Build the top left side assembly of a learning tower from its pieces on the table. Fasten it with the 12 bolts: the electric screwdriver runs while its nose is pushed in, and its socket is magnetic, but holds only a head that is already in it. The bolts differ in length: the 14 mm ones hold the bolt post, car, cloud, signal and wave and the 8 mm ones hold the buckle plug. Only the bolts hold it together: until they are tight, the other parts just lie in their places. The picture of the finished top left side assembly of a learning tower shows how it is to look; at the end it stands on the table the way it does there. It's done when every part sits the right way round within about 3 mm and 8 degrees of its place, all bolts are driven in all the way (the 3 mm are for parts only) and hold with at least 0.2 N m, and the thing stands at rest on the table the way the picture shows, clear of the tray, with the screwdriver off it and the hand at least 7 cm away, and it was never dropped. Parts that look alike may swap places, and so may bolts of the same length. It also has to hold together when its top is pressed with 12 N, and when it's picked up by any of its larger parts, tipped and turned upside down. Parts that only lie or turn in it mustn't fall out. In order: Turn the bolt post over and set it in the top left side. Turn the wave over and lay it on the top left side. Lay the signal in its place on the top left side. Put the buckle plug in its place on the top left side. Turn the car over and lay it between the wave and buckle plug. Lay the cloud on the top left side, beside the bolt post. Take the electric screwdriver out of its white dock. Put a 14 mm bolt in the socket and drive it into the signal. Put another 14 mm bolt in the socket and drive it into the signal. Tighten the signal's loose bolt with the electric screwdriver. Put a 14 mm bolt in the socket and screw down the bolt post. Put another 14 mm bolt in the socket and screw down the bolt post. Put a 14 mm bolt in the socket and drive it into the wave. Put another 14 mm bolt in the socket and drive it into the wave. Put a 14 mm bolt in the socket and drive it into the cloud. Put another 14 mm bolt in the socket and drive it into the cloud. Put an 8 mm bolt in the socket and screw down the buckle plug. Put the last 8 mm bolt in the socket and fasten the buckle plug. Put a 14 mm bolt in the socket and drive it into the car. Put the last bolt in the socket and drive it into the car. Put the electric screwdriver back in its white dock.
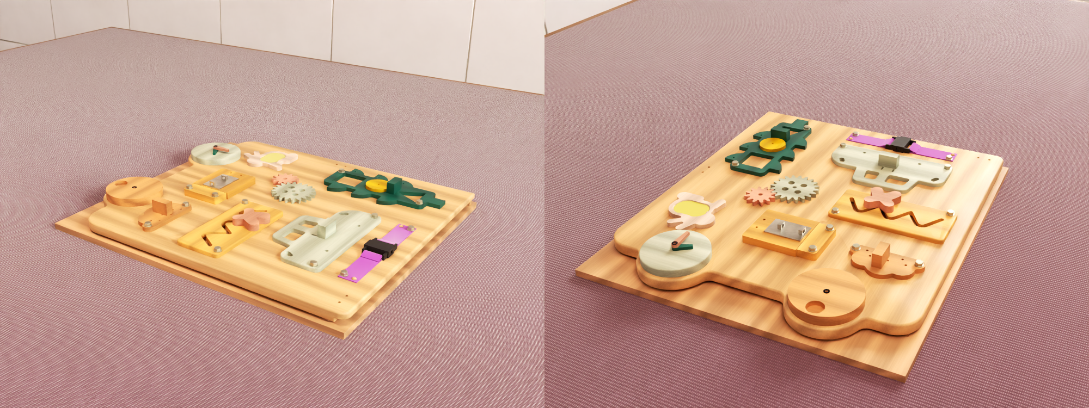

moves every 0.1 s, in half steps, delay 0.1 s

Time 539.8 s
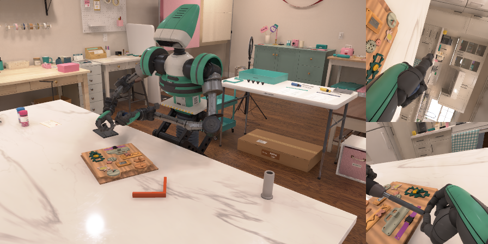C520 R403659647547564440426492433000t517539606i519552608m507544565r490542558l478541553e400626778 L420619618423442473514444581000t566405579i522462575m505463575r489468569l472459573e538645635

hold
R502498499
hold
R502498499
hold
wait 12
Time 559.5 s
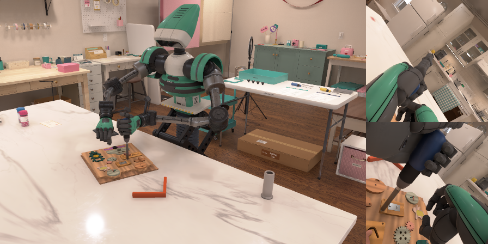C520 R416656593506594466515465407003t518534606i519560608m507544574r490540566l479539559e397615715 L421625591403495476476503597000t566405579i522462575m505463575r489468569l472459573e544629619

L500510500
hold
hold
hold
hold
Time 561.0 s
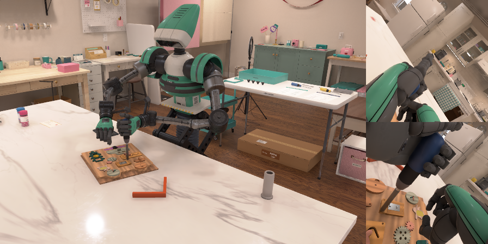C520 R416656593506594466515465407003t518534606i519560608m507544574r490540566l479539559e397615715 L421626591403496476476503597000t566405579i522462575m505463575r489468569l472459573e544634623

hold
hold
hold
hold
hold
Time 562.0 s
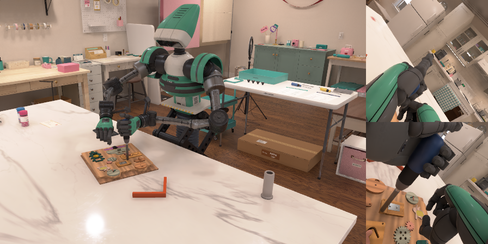C520 R416656593506594466515465407003t518534606i519560608m507544574r490540566l479539559e397615715 L421627591403496476476503597000t566405579i522462575m505463575r489468569l472459573e544634623

hold
L501512497
hold
hold
hold
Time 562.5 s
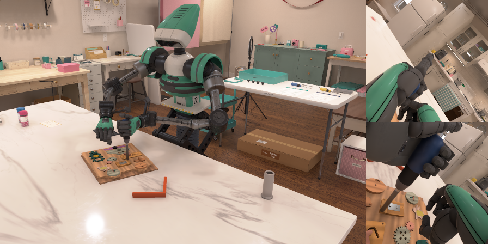C520 R416656593506594466515465407003t518534606i519560608m507544574r490540566l479539559e397615715 L421627591403496476476503597000t566405579i522462575m505463575r489468569l472459573e544634623

hold
L500512500
hold
hold
hold
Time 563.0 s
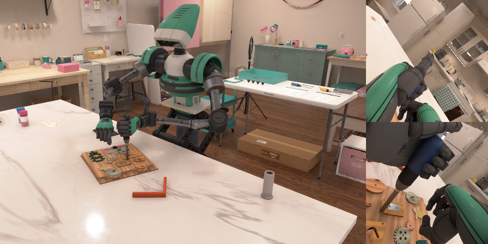C520 R416656593506594466515465407003t518534606i519560608m507544574r490540566l479539559e397615715 L421627591403496476476503597000t566405579i522462575m505463575r489468569l472459573e544634624

hold
hold
L502512499
hold
hold
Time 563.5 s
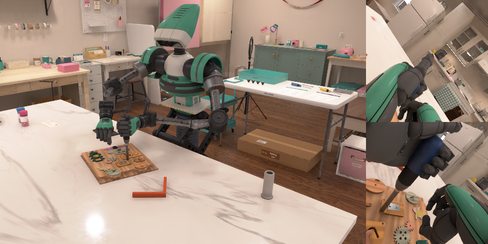C520 R416656593506594466515465407003t518534606i519560608m507544574r490540566l479539559e397615715 L421627591403496476476503597000t566405579i522462575m505463575r489468569l472459573e544634624

hold
hold
hold
Li500500494m500499493l500501497
hold
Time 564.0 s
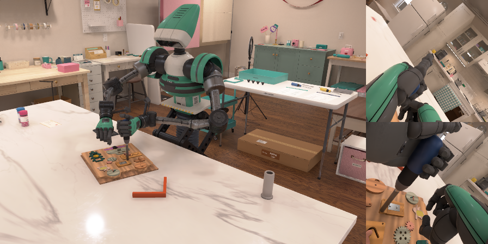C520 R416656593506594466515465407003t518534606i519560608m507544574r490540566l479539559e397615715 L421627591403496476476503597000t566405579i522462575m505463575r489468569l472459573e544634624

hold
hold
hold
hold
hold
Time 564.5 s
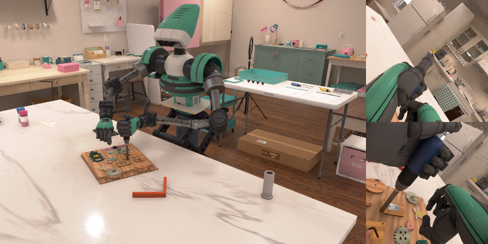C520 R416656593506594466515465407003t518534606i519560608m507544574r490540566l479539559e397615715 L421627591403496476476503597000t566405579i522462575m505463575r489468569l472459573e544634624

hold
hold
hold
hold
hold
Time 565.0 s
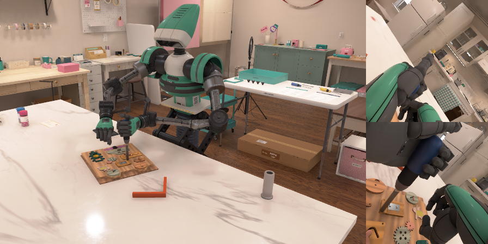C520 R416656593506594466515465407003t518534606i519560608m507544574r490540566l479539559e397615715 L421627591403496476476503597000t566405579i522462575m505463575r489468569l472459573e544634624

L501510497501498502500
L501506497501496502500
L503498496499494503500m500498493
L504492498499492503500
L504488498
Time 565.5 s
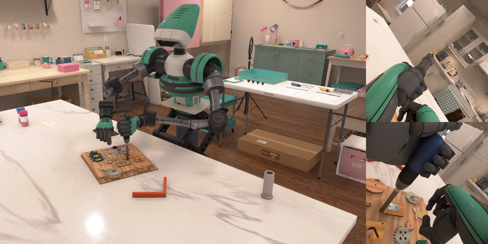C520 R416656593506594466515465407003t518534606i519560608m507544574r490540566l479539559e397615715 L422626590404495473473503596000t566405579i522462575m505463575r489468569l472459573e544635624

L502486499
L500484500
L501490502r500498494
hold
hold
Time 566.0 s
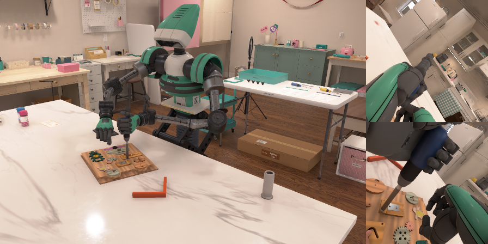C520 R416656593506594466515465407003t518534606i519560608m507544574r490540566l479539559e397615715 L422624590404494472471503596000t566405579i522462575m505463575r489469569l472460573e543635624

hold
L500494500
L501482502
L501472502
L500470500
L500476500
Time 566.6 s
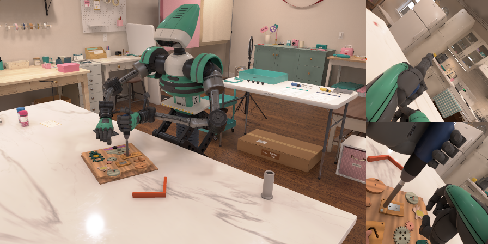C520 R416656593506594466515465407003t518534606i519560608m507544574r490540566l479539559e397615715 L422620590404494472471503596000t566405579i522462575m505463575r489469569l472460573e543634623

hold
hold
hold
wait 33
L501496502503500501500
L504494503504502507500e504494496
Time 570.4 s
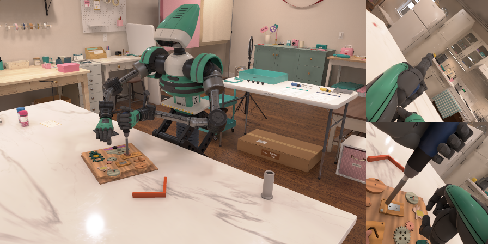C520 R416656593506594466515465407003t518534606i519560608m507544574r490540566l479539559e397615715 L422618590404494472471503596000t566405579i522462575m505463575r489469569l472460573e542634623

L505492506507506514500
L509488509511510522500e514496497
L510486511515514530500e518498500
L512486514519518538500e519498502
L512486516523520542500e520500504
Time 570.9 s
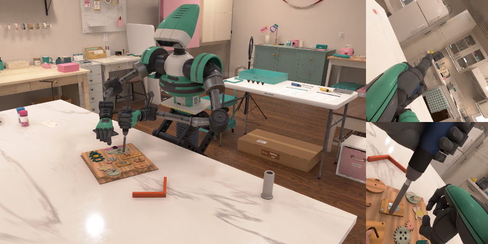C520 R416656593506594466515465407003t518534606i519560608m507544574r490540566l479539559e397615715 L423615592405480477479491597000t566405579i522462575m505463575r489469569l472460573e545633623

L513490518526522543500e521502505
L513492518528524544500
L513494518531526545500e518504509
L513498518534528541500
L512500516534528537500e519502506
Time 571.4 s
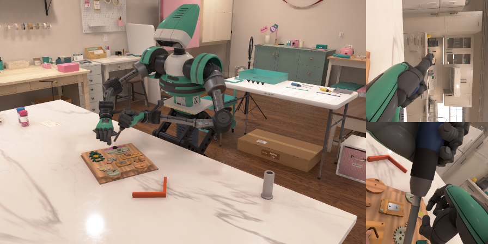C520 R416656593506594466515465407003t518534606i519560608m507544574r490540566l479539559e397615715 L427612597417446487508464593000t566405579i522462575m505463574r489469569l472460573e550634625

L512500516531526531500
L510502515528524524500e513500505
L506504513522520518500
L504504509515514513500e507496501
L503500505511508508500
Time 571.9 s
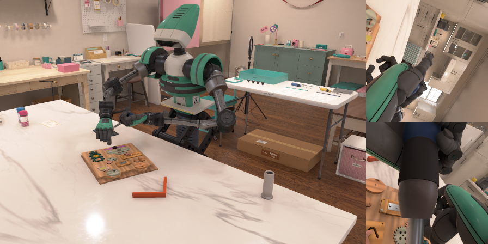C520 R416656593506594466515465407003t518534606i519560608m507544574r490540566l479539559e397615715 L430612601431429487540448575000t566405579i522462575m505463574r489469569l472460573e554635627

hold
hold
hold
hold
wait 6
R500498504
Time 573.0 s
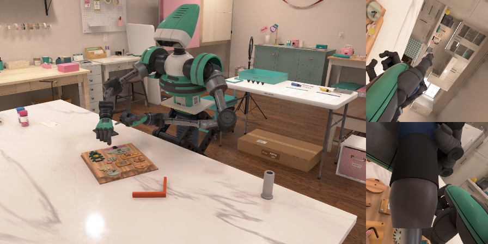C520 R416656593506594466515465407003t518534606i519560608m507544574r490540566l479539559e397615715 L431612601433427486545446571000t566405579i522462575m505463574r489469569l472460573e555634627

R497494517502500495500
R490492534505502491500
R480488559505502487500 L501498502
R472488579505502484500
R464490589506502486500
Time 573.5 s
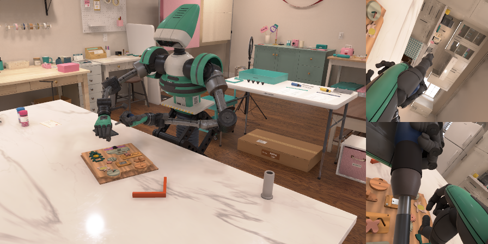C520 R413654602513594468511467406003t518534606i519560608m507544574r490540566l479539559e393615722 L431612601433427486545446571000t566405579i522462575m505463574r489469569l472460573e555634627

R461494593507502488500e468484585
R459498594507500492500
R457502593506500495500 L500498500501500502500
R457506593507500496500
R459510592507500501500
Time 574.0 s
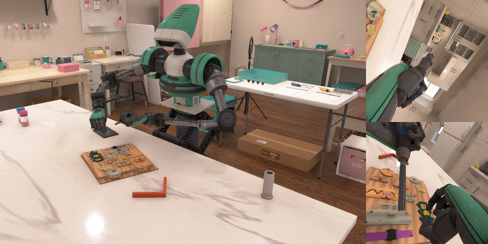C520 R402654627519594473507471404003t518534606i519560608m507544574r490540566l479539559e386612745 L431612601434426487545446571000t566405579i522462575m505463574r489469569l472460573e555635627

R461516593508498503500
R464518594508496503500
R467522595509496505500
R468526594508496507500
R469528591509496509500
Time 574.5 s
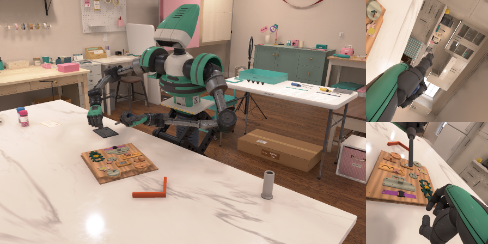C520 R391659652516597480509478403003t518534606i519560608m507544574r490540566l479539559e386606766 L431612601434426487545447571000t566405579i522462575m505463574r489469569l472460573e555635627

R471528590510494511500
R476532590512492510500
R480534590512490510500
R481534588512490512500
R485532577510492511500
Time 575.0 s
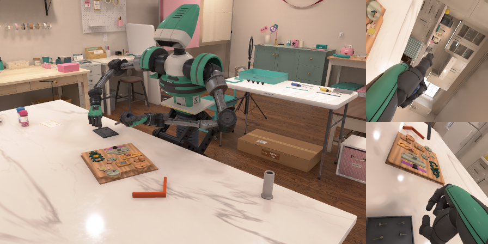C520 R383668679506599490518489402003t518534606i519560608m507544574r490540566l479539559e390597785 L431612601434426487545447571000t566405579i522462575m505463574r489469569l472460573e555635627

R490524556508494507500
R493514535507494505500
R496506515
hold
hold
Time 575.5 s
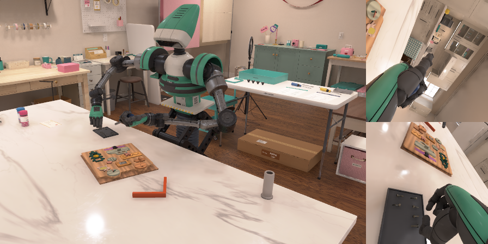C520 R381672688502600495523494403003t518534606i519560608m507544574r490540566l479539559e392594789 L431612601434426486545447571000t566405579i522462575m505463574r489469569l472460573e555635627

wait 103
R501500502
R503506501500496500500
R505512502503492501500
R507518501503490501500
R510522502503488501500
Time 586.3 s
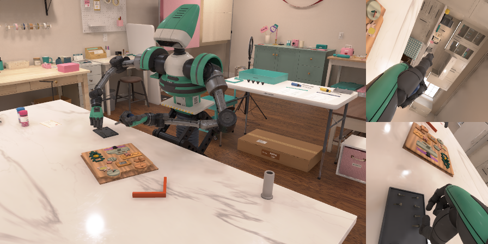C520 R382674688502600495525495403003t518534606i519560608m507544574r490540566l479539559e391595788 L431612601434426486545447571000t566405579i522462575m505463574r489469569l472460573e555635627

R507522501503490501500
R503518501503492501500
R501514502
R501512502
hold
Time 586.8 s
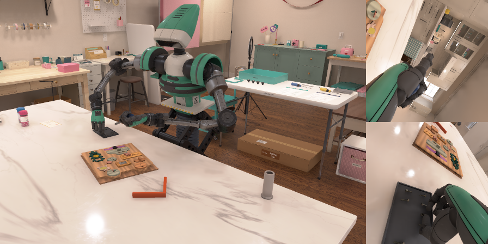C520 R383679688501600498533497406003t518534606i519560608m507544574r490540566l479539559e391598786 L431612601434426486545446571000t566405579i522462575m505463574r489469569l472460573e555635627

R502504499
hold
R501500502
hold
hold
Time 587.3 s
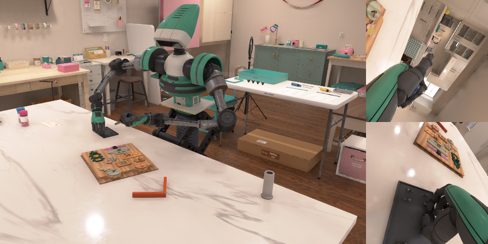C520 R383680688501600498533498406003t518534606i519560608m507544574r490540566l479539559e391598785 L431612601434426486545447571000t566405579i522462575m505463574r489469569l472460573e555635627

hold
R500500500
R500504500
R500506500
R500506500
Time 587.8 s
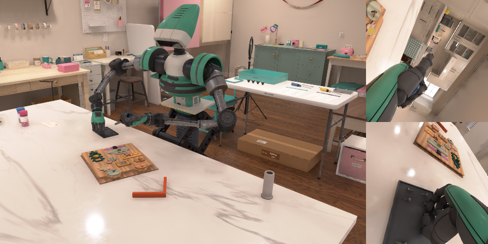C520 R383681688501600498533497406003t518534606i519560608m507544574r490540566l479539559e391599785 L431612601434426486545447571000t566405579i522462575m505463574r489469569l472460572e555635627

R501506502t500504501i500495501
Ri500496501
Ri500496501
R499506503i501495500
Rt500501500
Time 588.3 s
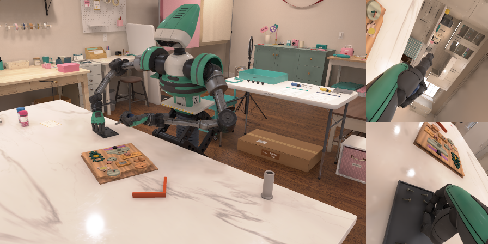C520 R383681688501600497533497406000t518538606i519556608m507544574r490540566l479539559e391599785 L431612601434426486545447571000t566405579i522462575m505463574r489469569l472460572e555635627

Rt499502500i500496500
Rt500499500i499500500
Rt500502499i500498499m500500498r500500498l500500498
Rm500500497r500500497
R499506503m500500497l500500497
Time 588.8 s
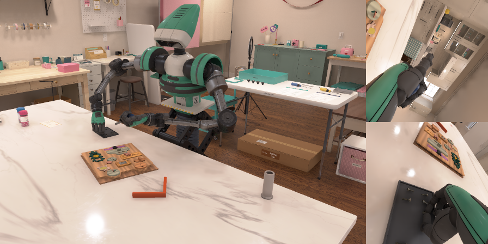C520 R383681688501600497533497406000t518539606i519553607m507544574r490540566l479539559e391599785 L431612601434426486545447571000t566405579i522462575m505463574r489469569l472460573e555635627

Rm500500497r500500497
Rm500500497r500500497l501501498
Rm500500497r500500497l501501498
Rm500500497r500501497l500501498e506514504
Rm500500497l500501498
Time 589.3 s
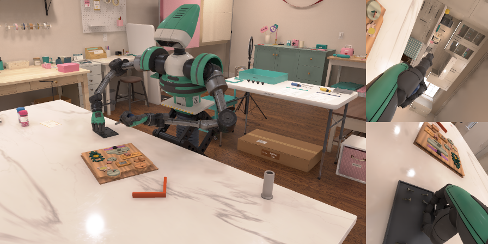C520 R383681688501600497533497406000t518539606i519553607m507544568r490540560l479540555e391599785 L431612601434426486545447571000t566405579i522462575m505463574r489469569l472460572e555635627

hold
Rr500501499
R499504503
Rr500501499
R501502502m500500499
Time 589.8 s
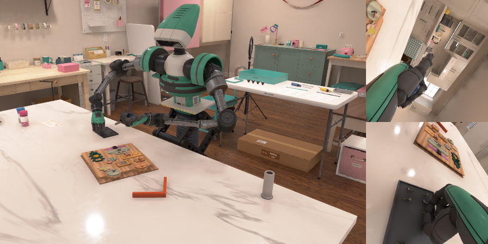C520 R383681688501600498533497406000t518539606i519553607m507544566r490541559l479541553e391600786 L431612601434426486545447571000t566405579i522462575m505463574r489469569l472460573e555635627

R501500502
R501496502i500497499
R500488500t500503499
R500480500
R500474500
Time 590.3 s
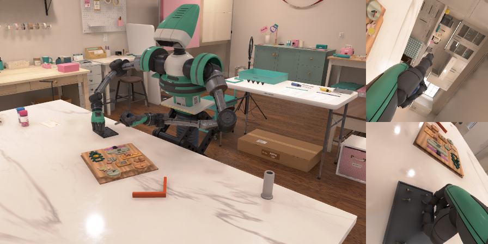C520 R383679688501600498533497406000t518539606i519552607m507544565r490542558l479541553e392599786 L431612601434426487545447571000t566405579i522462575m505463574r489469569l472460572e555635627

R498472501
R500478500
R500484500
hold
hold
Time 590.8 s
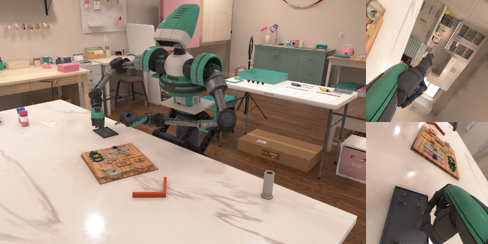C520 R383674688501600498533497406000t518539606i519552608m507544565r490542558l479541553e392597787 L431612601434426487545447571000t566405579i522462575m505463574r489469569l472460572e555635627

hold
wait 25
R503498496499502498500
R503496492497506495500
R506494486497514490500
R510490475494520483500
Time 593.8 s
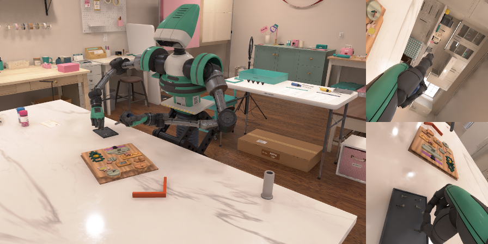C520 R383673687504600497530496405000t518539606i519552608m507544565r490542558l479541553e392597787 L431612601434426486545447571000t566405579i522462575m505463574r489469569l472460572e555635627

R514488469492526479500
R514488466491528478500
R514488464491528478500
R514488464492530475500
R515488463492530475500
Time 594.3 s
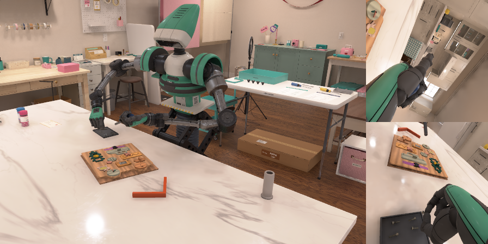C520 R387670678522597487503486401000t518539606i519552608m507544565r490542558l479541553e391600786 L431612601434426486545447571000t566405579i522462575m505463574r489469569l472460572e555635627

R515490463490530476500
R515490463491530478500
R516488465491528478500
R516488465490528476500
R516490465490530476500
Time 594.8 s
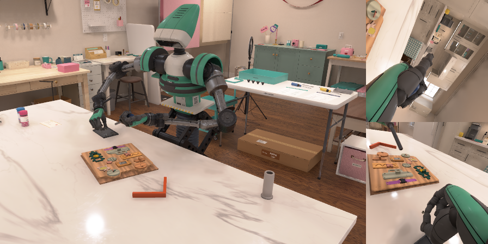C520 R392667667538588472473481406000t518539606i519552608m507544565r490542558l479541553e391603783 L431612601434426486545447571000t566405579i522462575m505463574r489469569l472460572e555635627

R518490464490530476500
R518488464490530476500
R518490464493528477500
R518490464493528477500
R519490466493530477500
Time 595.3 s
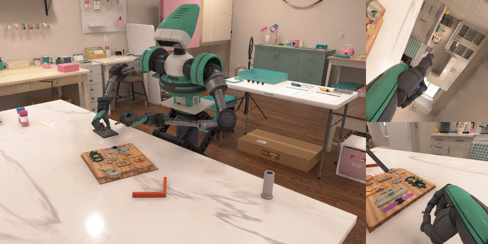C520 R398664657547576454445484418000t518539606i519552608m507544565r490542558l479541553e391607781 L431612601434426486545447571000t566405579i522462575m505463574r489469569l472460572e555635627

R517490467491530478500
R512492474493524481500
R507494483496518487500
R505494491496510493500
R503498496498504496500t501503498
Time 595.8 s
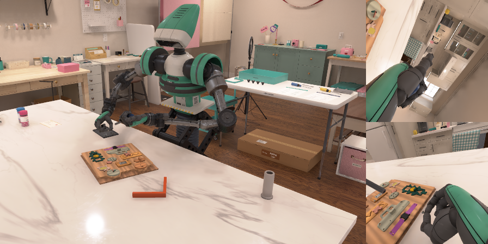C520 R401661650548564440427491432000t518539606i519552608m507544565r490542558l479541553e398621779 L431612601434426487545447571000t566405579i522462575m505463574r489469569l472460572e555635627

hold
R500500500
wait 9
Ri501497498
Rt500502499
hold
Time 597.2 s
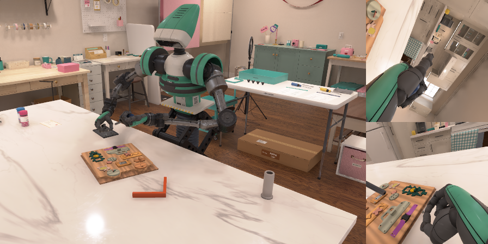C520 R401661649548564440426492433000t518540606i519552608m507544565r490542558l479541553e398622779 L431612601434426486545447571000t566405579i522462575m505463574r489469569l472460572e555635627

hold
hold
hold
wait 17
L496498506496502502500
L490498516490504503500
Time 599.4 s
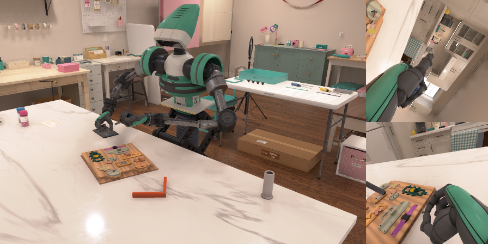C520 R401661649548564440426492433000t518539606i520552607m507544565r490542558l479541553e398622779 L431612602434426488546448572000t566405579i522462575m505463574r489469569l472460572e555635627

L483498533481508507500
L473498549472512512500
L468502563466512512500
L468504567464512513500e459504494
L474510560470512512500
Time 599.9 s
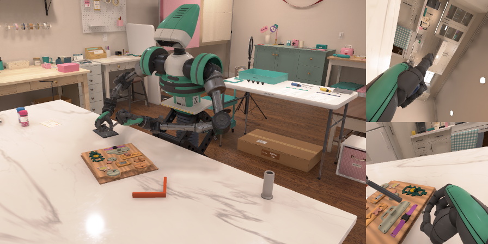C520 R401661649548564440426492433000t518539606i520552607m507544565r490542558l479541553e398622779 L425613614440420511555469577000t566405579i522462575m505463574r489469569l472460572e549638628

L478512546479510508500
L485510532488506504500
L490506516
L496504506
R500498500
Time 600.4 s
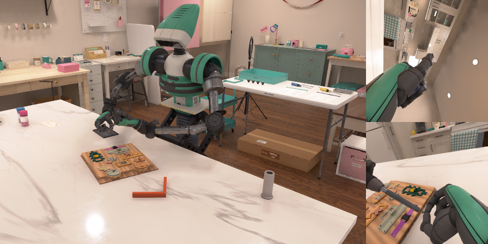C520 R401661649548564440426492433000t518539606i520552607m507544565r490542558l479541553e398622779 L420615624446420525561483577000t566405579i522462575m505463574r489469569l472460572e541639628

hold
hold
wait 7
Ri500496498
hold
hold
